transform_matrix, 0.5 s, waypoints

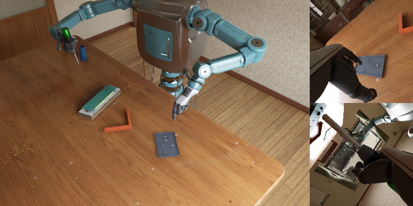R 555 -275 263, 79 61 -4, -60 79 15, 0, tips 35 63 103, 21 38 68, 5 37 68. L 468 378 118, 2 -7 -100, -100 3 -2, 48, tips 15 -5 123, 15 -91 126, 6 -44 74. Base. Camera 1345 927 1044, -60 -48 -64, -62 79 -1
right matrix: -0.120 -0.597 0.793 0.555 0.099 0.788 0.608 -0.275 -0.988 0.152 -0.036 0.263; gripper: 0.000; thumb: 0.035 0.063 0.103; index: 0.021 0.038 0.068; middle: 0.005 0.037 0.068
left matrix: -0.027 -0.999 0.022 0.468 -0.998 0.026 -0.066 0.378 0.065 -0.023 -0.998 0.118; gripper: 0.048; thumb: 0.015 -0.005 0.123; index: 0.015 -0.091 0.126; middle: 0.006 -0.044 0.074
base: 0.000 0.000 0.000

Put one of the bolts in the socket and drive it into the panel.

right matrix: -0.317 -0.437 0.842 0.603 0.321 0.785 0.529 -0.175 -0.892 0.438 -0.108 0.283; thumb: 0.034 0.065 0.102; index: 0.021 0.048 0.057; middle: 0.005 0.044 0.057
left matrix: 0.524 -0.842 0.128 0.559 -0.825 -0.540 -0.167 0.392 0.210 -0.018 -0.978 0.063; gripper: 0.019; thumb: 0.016 -0.025 0.106; index: 0.017 -0.070 0.108
base: -0.001 0.000 -0.001
